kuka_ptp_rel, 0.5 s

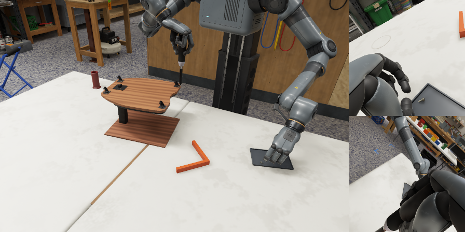R joints 43 28 -29 115 89 -95 -38, 441 23 1098, -3 8 -100, -39 92 8, 19, tips 10 29 123, 25 65 123, 6 63 124, -14 43 57. L joints -21 47 -3 99 49 -31 15, 448 462 793, 10 -21 -97, -98 -18 -7, 0, tips 17 -34 107, 25 -58 108, 6 -44 75, -13 -41 66. Torso joints 740. Base. Camera 1197 638 1406, -64 -55 -54, -66 75 2

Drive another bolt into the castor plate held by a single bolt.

R: PTP_REL {A1 -0.29, A2 0.30, A3 0.25, A4 -0.02, A5 0.18, A6 -0.12, A7 -0.41}
R: GRIP(3.8)
L: PTP_REL {A1 0.08, A2 0.01, A3 -0.03, A4 -0.07, A5 0.02, A6 -0.03, A7 0.00}
L: GRIP(0.0)
